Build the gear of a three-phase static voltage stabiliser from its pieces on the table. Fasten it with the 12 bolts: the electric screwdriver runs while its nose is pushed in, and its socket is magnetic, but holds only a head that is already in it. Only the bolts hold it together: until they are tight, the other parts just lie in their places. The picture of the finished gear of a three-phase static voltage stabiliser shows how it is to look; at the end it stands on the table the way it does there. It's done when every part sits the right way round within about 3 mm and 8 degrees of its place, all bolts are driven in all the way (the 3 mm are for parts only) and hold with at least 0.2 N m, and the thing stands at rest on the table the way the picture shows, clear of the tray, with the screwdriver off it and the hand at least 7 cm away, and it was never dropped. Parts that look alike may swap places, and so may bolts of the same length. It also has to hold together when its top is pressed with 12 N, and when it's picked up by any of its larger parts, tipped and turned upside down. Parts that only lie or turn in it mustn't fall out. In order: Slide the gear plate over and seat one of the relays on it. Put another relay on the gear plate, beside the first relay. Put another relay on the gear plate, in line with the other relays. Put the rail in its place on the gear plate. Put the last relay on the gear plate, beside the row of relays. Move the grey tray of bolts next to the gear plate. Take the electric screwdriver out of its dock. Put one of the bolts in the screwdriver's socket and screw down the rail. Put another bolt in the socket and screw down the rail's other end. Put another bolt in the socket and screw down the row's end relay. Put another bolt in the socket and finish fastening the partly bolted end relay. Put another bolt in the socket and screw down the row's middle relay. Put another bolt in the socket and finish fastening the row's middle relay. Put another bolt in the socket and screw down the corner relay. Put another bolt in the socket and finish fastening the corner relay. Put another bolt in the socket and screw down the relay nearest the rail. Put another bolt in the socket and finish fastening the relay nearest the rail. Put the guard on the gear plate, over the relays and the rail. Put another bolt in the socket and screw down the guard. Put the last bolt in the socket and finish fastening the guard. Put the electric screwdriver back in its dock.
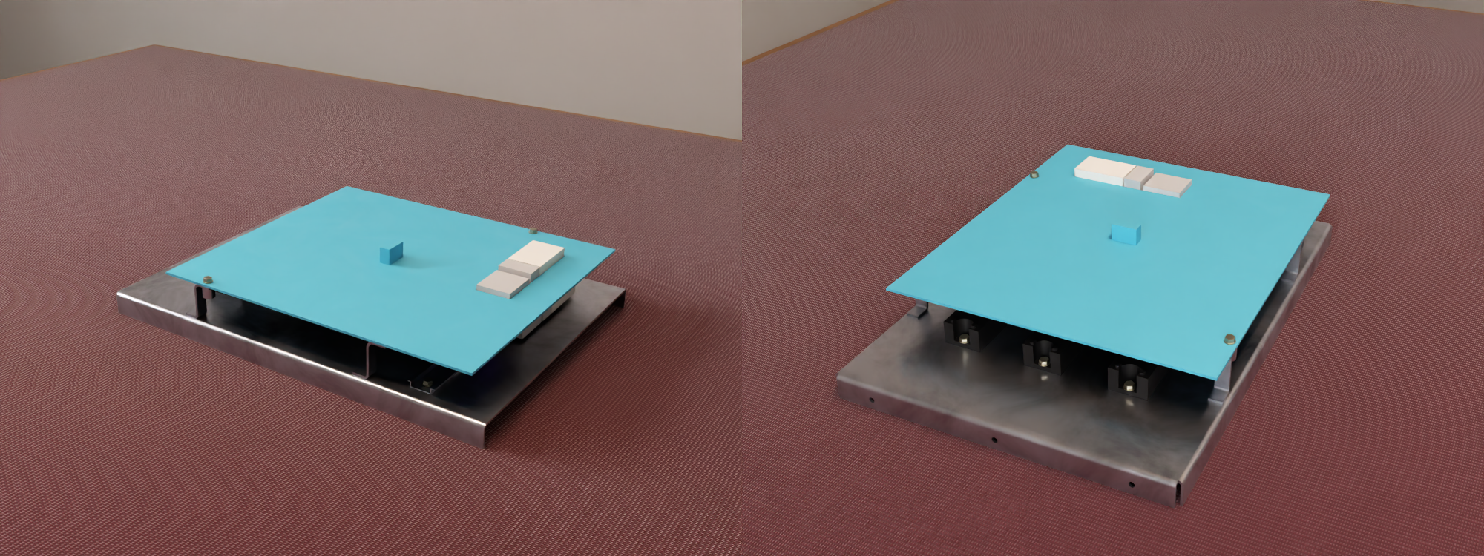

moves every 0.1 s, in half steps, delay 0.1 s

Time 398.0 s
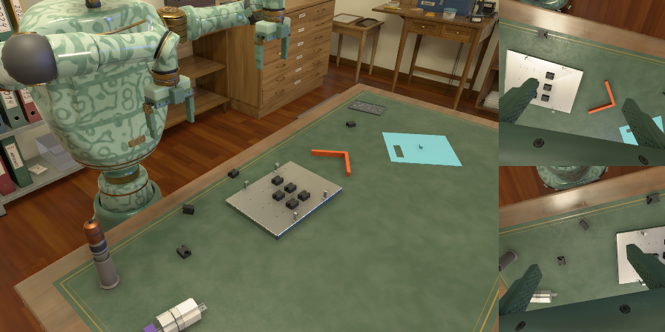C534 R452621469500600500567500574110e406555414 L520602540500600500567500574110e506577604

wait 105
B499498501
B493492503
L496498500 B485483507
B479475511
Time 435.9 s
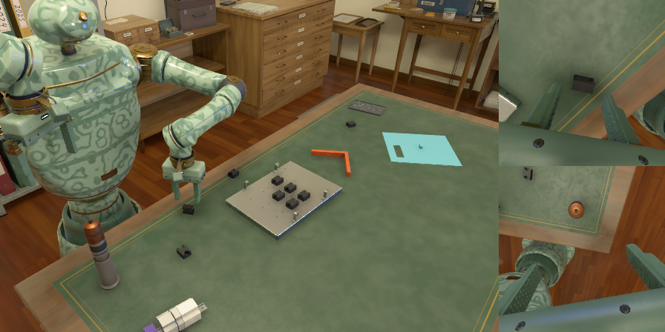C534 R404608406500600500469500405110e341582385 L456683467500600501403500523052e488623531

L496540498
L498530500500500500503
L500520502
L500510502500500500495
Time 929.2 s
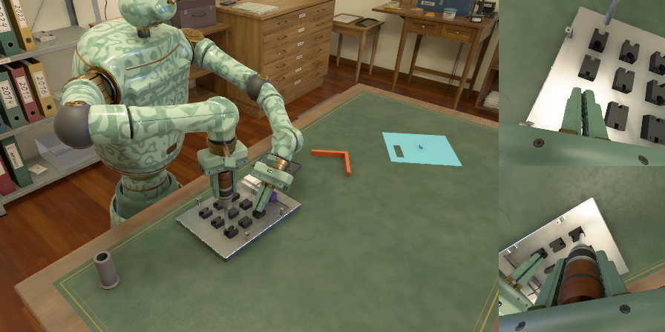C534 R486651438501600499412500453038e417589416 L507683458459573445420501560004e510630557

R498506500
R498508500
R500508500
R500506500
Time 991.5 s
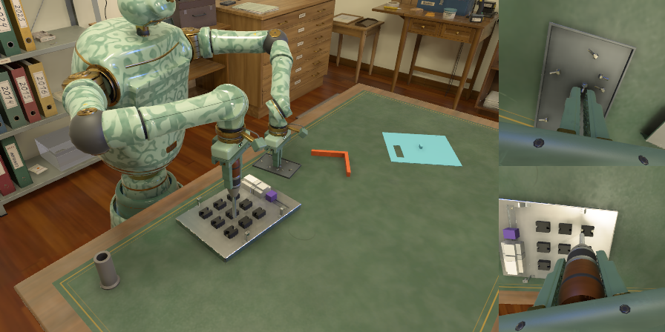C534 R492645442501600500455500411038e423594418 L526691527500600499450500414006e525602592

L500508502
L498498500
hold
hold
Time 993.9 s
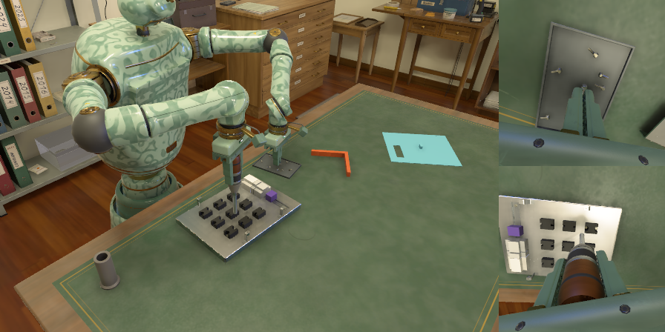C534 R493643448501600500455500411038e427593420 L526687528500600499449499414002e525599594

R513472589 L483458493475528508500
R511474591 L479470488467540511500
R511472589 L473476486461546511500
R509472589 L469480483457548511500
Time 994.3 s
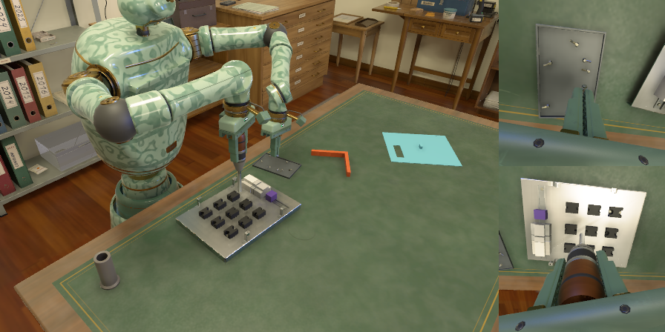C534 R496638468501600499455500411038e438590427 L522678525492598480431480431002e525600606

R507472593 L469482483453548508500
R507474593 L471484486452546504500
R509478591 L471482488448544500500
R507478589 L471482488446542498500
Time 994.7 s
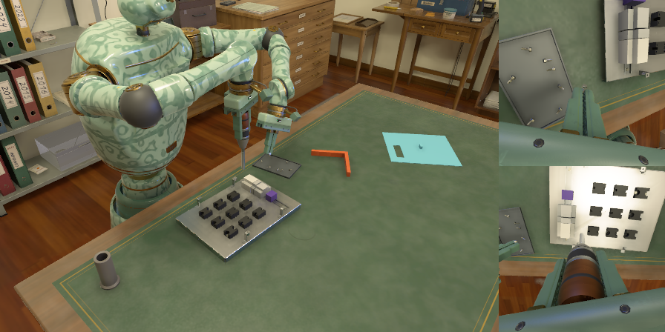C534 R498633488501600499455500411038e449586438 L516674522475585454414459471002e522608618

R507476587 L469482487446540496500
R507476585 L469482487444536494500
R507478583 L471484488443534491500
R505480567 L471486488441530487500
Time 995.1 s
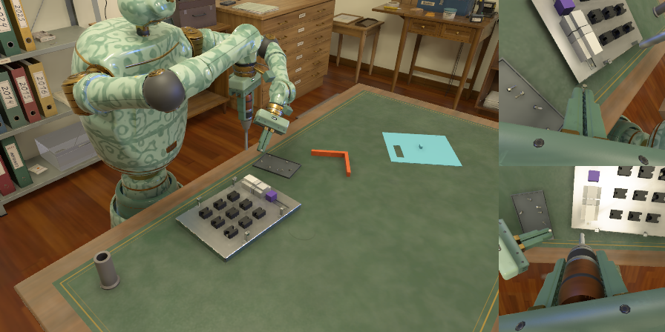C534 R500628507501600500455500411038e458583452 L509670519461562432410460515002e518620627

R503486542 L471486488439524485500
R502490520 L471486490439522485500
R500494506 L473488490441520485500
R498496502 L477490492453516488500
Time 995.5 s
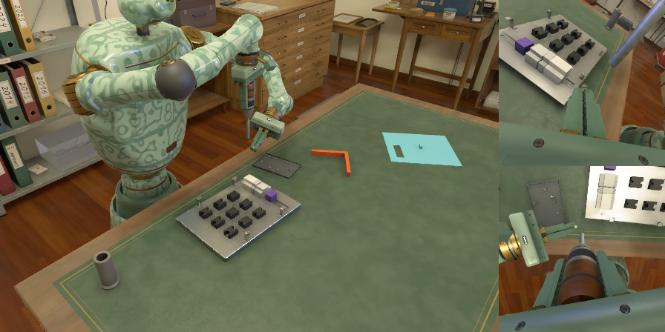C534 R501626516501600500455500411038e460582457 L504667517452533419412485545002e511635630

L484494497469510491500
L490496499482506497500
L496498500494502500500
L498500500
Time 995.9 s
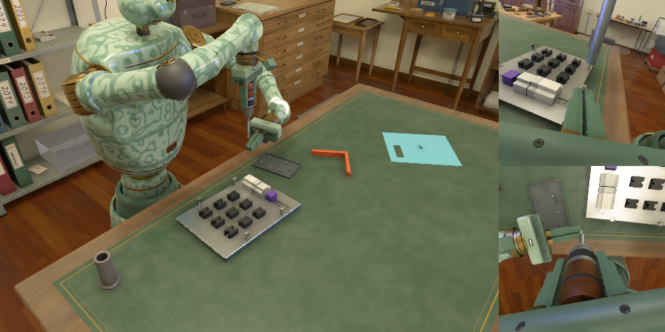C534 R501626516501600500455500411038e460582457 L501666517448518417415500553002e508640630

hold
hold
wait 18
L498498500498500500500
L498492498492500505500
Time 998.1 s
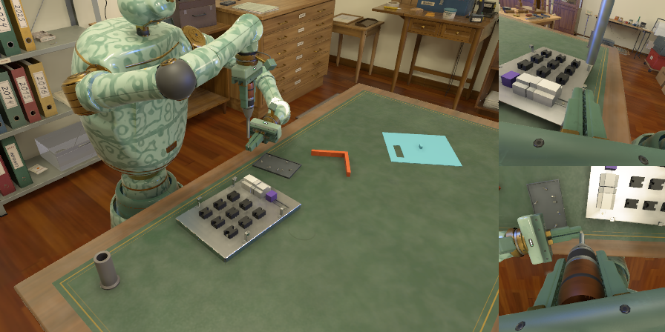C534 R501626516501600500455500411038e460582457 L501666516448518417415500553002e508640630

L498484498483500511500
L496478498477500514500
L494474498473500516500
L498476498479500512500
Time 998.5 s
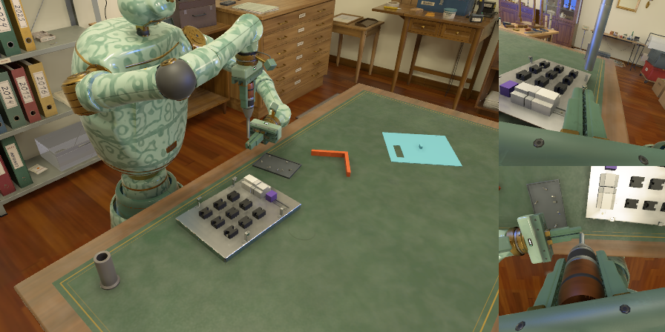C534 R501626516501600500455500411038e460582457 L500662516447502415415499553002e505647629

L500482498487500507500
L498488498
L496492500
L496494500
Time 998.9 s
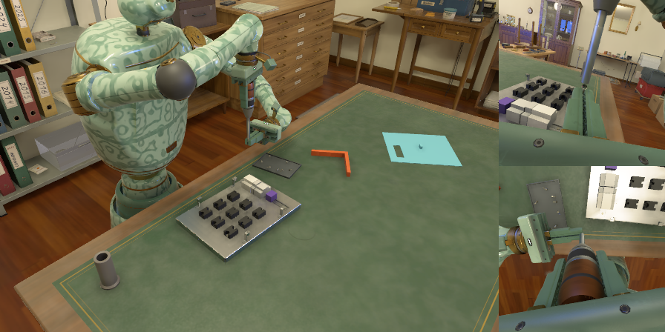C534 R501626516501600500455500411038e460582457 L500659516447492415415500553002e504648628

L498496498
hold
L496498500502500498500e508488503
L498498500513500491500
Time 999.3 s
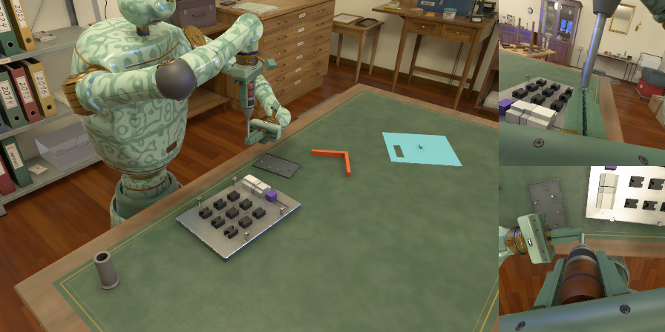C534 R501626516500600500455500411038e460582457 L500659515447493415415500553002e505647628

L500498502523500486500
L500498504527500484500
R500498500500504498500 L502498504525500484500
R500498500500530498500 L502496504515502489500
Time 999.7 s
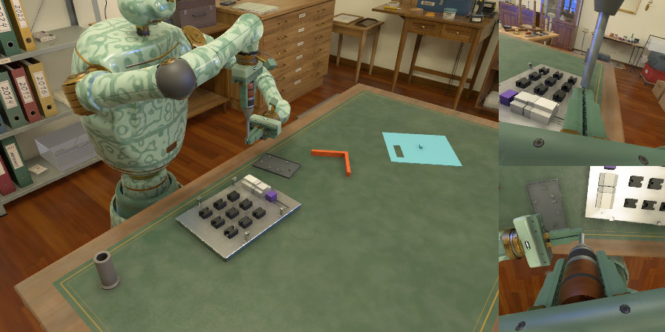C534 R501626516500600500454500411038e460582457 L500659516448513416415499552002e510637630

R500498500500560498500
R500498500500576498500e506520500
R500498500500580500500
R500500500498578500500
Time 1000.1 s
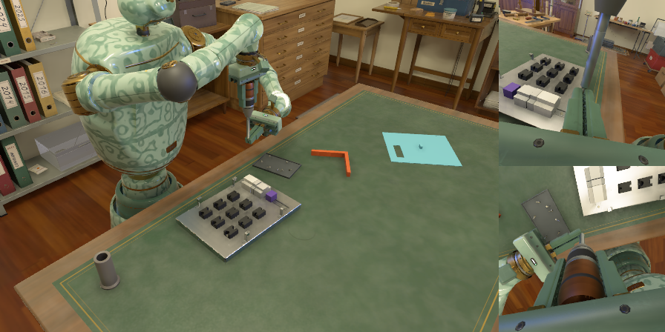C534 R501626516500600500419500441038e461585457 L501659516448518417415500553002e510636630

R500500500498576498500
R500498500498578498500
R500496500500574498500
R500496500500546498500
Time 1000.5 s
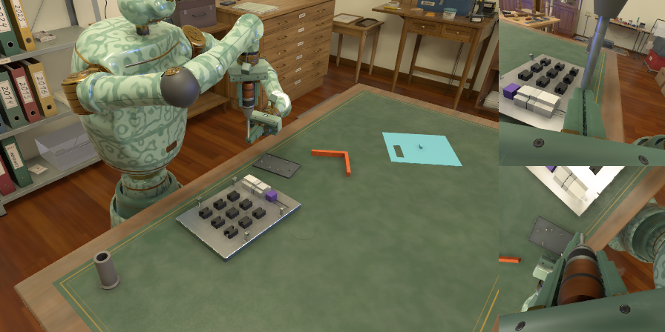C534 R501626516500600500400500497038e462588458 L501658516448518417415500553002e510636630

hold
R500496500498502498500
hold
hold
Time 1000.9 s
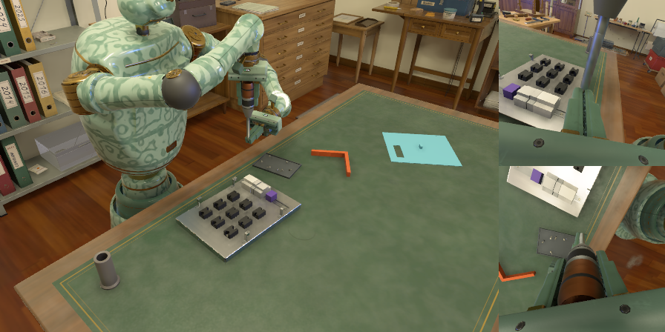C534 R501626516499600500401500510038e462588458 L501658516448518417415500553001e510636630

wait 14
R500494500
hold
hold
hold
hold
hold
hold
hold
R498496498
hold
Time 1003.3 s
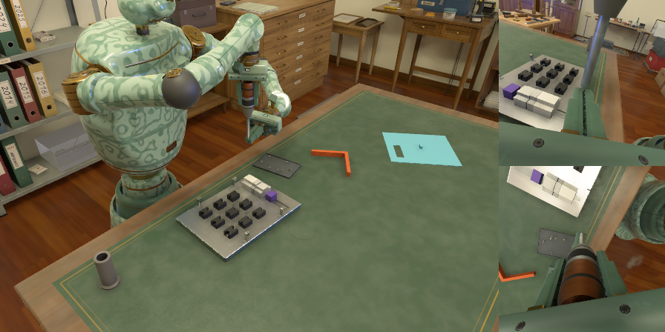C534 R501626516499600500401499510038e462588458 L501658516448518417415500553001e510636630

hold
hold
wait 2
L498500502500500500500
hold
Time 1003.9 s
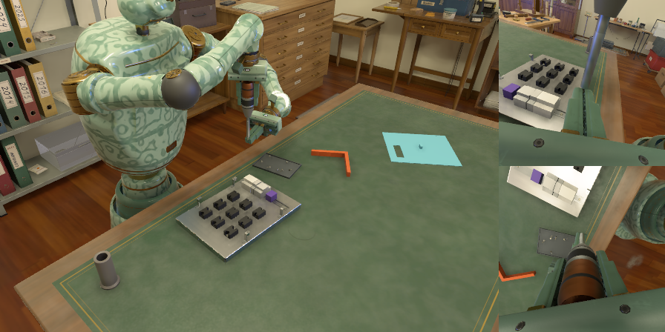C534 R501626516500600500401500510038e462589458 L501658516448518417415500553001e510636630

hold
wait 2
L498500500500500500515
L498500500500500500510
hold
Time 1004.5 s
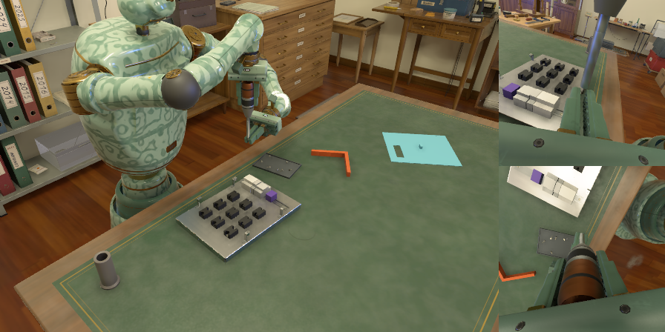C534 R501626516500600499401500510038e462588458 L501659516448518417415500553012e510636630

hold
R498498502
L503500508
L511502517
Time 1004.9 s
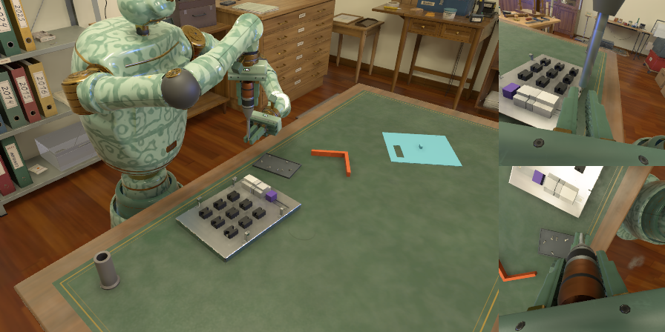C534 R501626516500600499401500510038e462588458 L501659517448518417415500553011e510636631

R498490500 L516508519502500498500
R498484500 L521512516504500496503
R495480490500498500500 L518514481511502493500
R492480477500494500500 L511516441519502487494
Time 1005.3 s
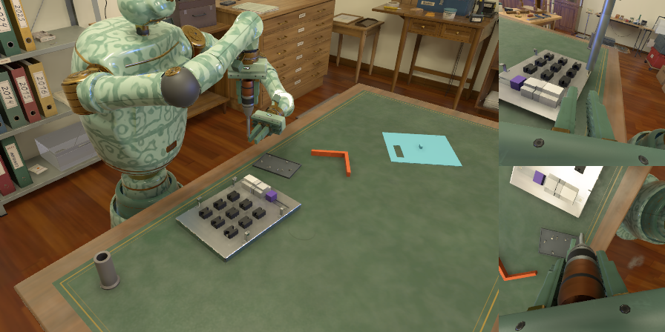C534 R501623515500600499400500510038e461587457 L505662518448523418415500553014e511635630

R482492452502488500500 L505516412523502484500
R471506431500484500500 L506516404523502484500
R466516419500480500500 L504516404523502484500
R465524415500478502500 L502516406524502482500
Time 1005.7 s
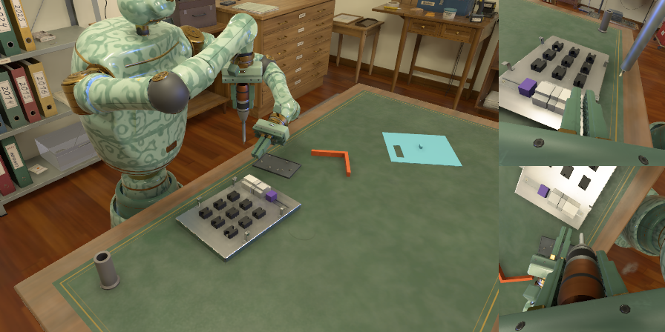C534 R496625501501600500400501498038e454587444 L506666497450542425417500556005e519631609

R465526413500478502500 L504516406526504482500
R469524411498478500500 L506514406526504482500
R471522411498480500500e441518439 L508512406524502482500
R471522415500480502500 L510514406523502484500
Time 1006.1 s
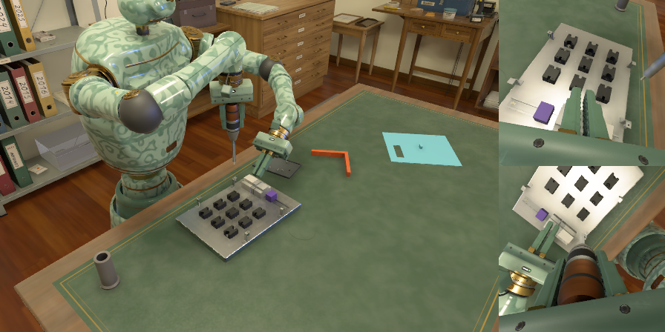C534 R489631482501600499402501481038e441591429 L507669476454562436419500558005e522623582

R471522417500478502500 L507518414521502486500
R470522419500478500500 L502522428519502485500
R470520419498480500500 L496532452
R471520417498480500500 L494538471504500496500
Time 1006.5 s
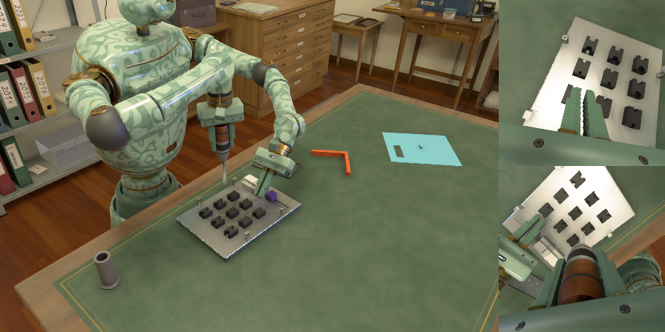C534 R482637463500600499406500465038e426594419 L508675461459573446420499560005e514620560

R472522424500480500500 L495536488
R476526430500482500500 L496526494
R484536453498488500500 L498512498
R492544479 L498502500
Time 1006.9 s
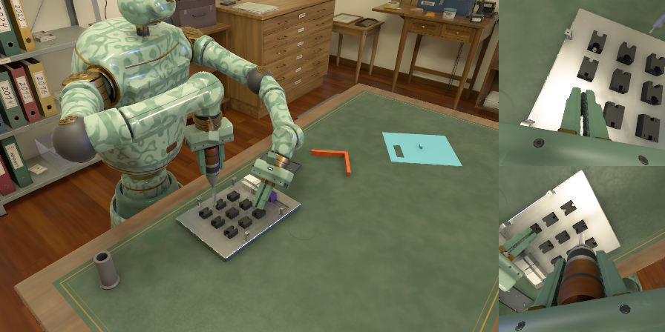C534 R477644448501600499412500453038e414597414 L507681458459574447420499560005e511623556

R498538496
R500526500500500500500
R498510502
R498500502
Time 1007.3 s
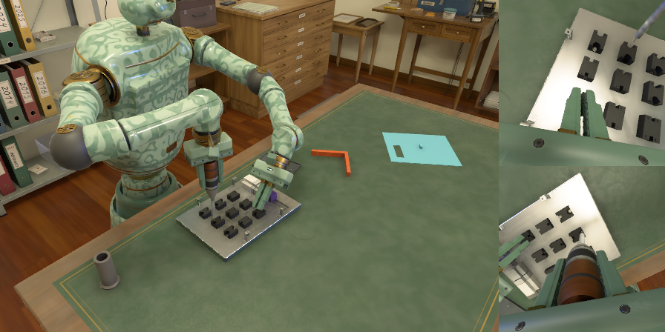C534 R477651447500600499412500453038e413601414 L507681458459574446420499560005e511623556

hold
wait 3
L498502502
L498506502
L500508500
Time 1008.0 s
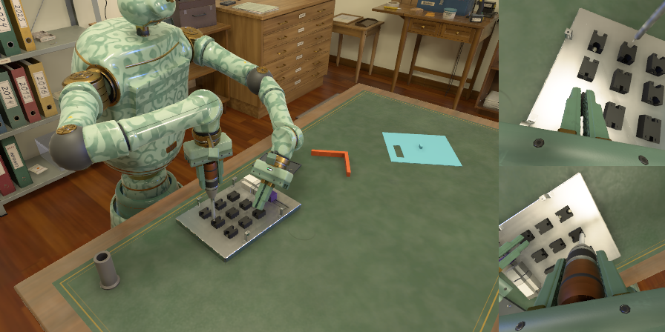C534 R477650447501600499412500453038e413601414 L507681459459574446420499560005e511624556

L500506500
L498506502
L498508502
hold
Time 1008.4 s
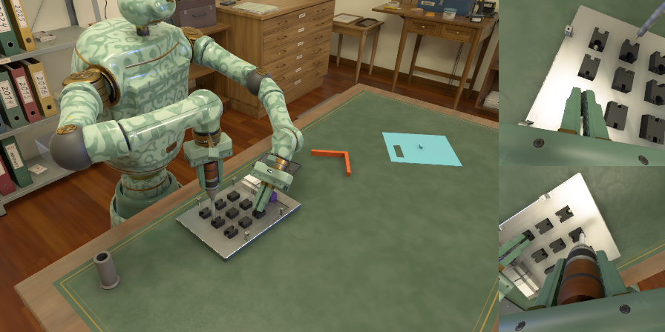C534 R477650447501600499412500453038e413601414 L507683458459574446420500560006e510624556

hold
hold
hold
hold
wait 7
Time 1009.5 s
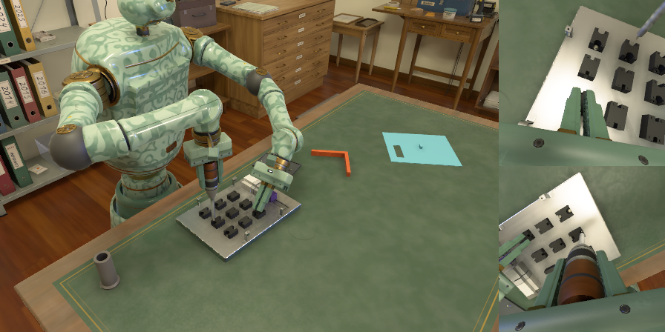C534 R477650447501600499412500453038e413601414 L507683458459573446420500560006e510625556

R500498500
R500502500
R498504500
R498506500
R498506500
